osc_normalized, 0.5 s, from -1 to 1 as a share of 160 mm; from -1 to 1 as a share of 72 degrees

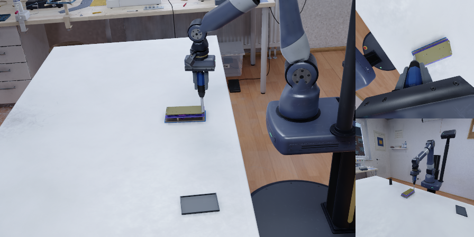R 419 -73 151, 0 -1 -100, 99 -16 0, 28. Base. Camera 447 1427 900, 4 -86 -51, -100 0 -8

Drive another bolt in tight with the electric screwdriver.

[0.001, 0.000, -0.021, 0.000, 0.000, 0.000, 1.00, 0.000, 0.000, 0.000]
